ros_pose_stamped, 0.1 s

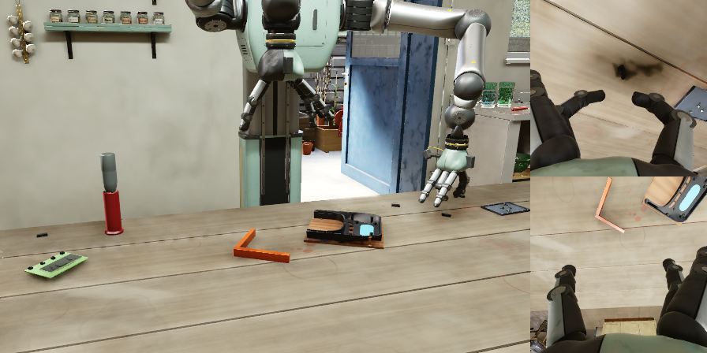R 593 -194 1077, 0 0 -100, 0 100 0, 126, tips 0 -76 145, 23 103 129, 0 74 147, -23 103 129. L 455 360 817, 0 0 -100, -34 94 0, 35, tips 0 27 129, 23 -102 129, 0 -26 131, -23 -102 129. Base. Camera 1482 -482 1211, -93 27 -26, 28 96 0
right_pose: {position: {x: 0.5927, y: -0.1937, z: 1.0765}, orientation: {x: -0.001, y: -1.000, z: 0.002, w: 0.002}}
right_gripper: {position: 0.1261}
right_thumb: {thumb_x: 0.0000, thumb_y: -0.0755, thumb_z: 0.1450}
right_index: {index_x: 0.0230, index_y: 0.1027, index_z: 0.1290}
right_middle: {middle_x: 0.0000, middle_y: 0.0736, middle_z: 0.1467}
right_ring: {ring_x: -0.0230, ring_y: 0.1027, ring_z: 0.1290}
left_pose: {position: {x: 0.4555, y: 0.3603, z: 0.8174}, orientation: {x: -0.172, y: 0.985, z: 0.000, w: 0.000}}
left_gripper: {position: 0.0351}
left_thumb: {thumb_x: 0.0000, thumb_y: 0.0271, thumb_z: 0.1285}
left_index: {index_x: 0.0230, index_y: -0.1025, index_z: 0.1292}
left_middle: {middle_x: 0.0000, middle_y: -0.0256, middle_z: 0.1306}
left_ring: {ring_x: -0.0230, ring_y: -0.1025, ring_z: 0.1292}
base: {forward: 0.0000, left: 0.0000, turn_left: 0.000}

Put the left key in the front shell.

right_pose: {position: {x: 0.5925, y: -0.1937, z: 1.0766}, orientation: {x: -0.001, y: -1.000, z: 0.002, w: 0.002}}
right_thumb: {thumb_x: 0.0000, thumb_y: -0.0753, thumb_z: 0.1451}
right_index: {index_x: 0.0230, index_y: 0.1030, index_z: 0.1287}
right_ring: {ring_x: -0.0230, ring_y: 0.1030, ring_z: 0.1287}
left_pose: {position: {x: 0.4533, y: 0.3608, z: 0.8153}, orientation: {x: -0.278, y: 0.960, z: 0.000, w: 0.000}}
left_gripper: {position: 0.0354}
left_thumb: {thumb_x: 0.0000, thumb_y: 0.0275, thumb_z: 0.1287}
left_index: {index_x: 0.0230, index_y: -0.1028, index_z: 0.1289}
left_middle: {middle_x: 0.0000, middle_y: -0.0258, middle_z: 0.1305}
left_ring: {ring_x: -0.0230, ring_y: -0.1028, ring_z: 0.1289}
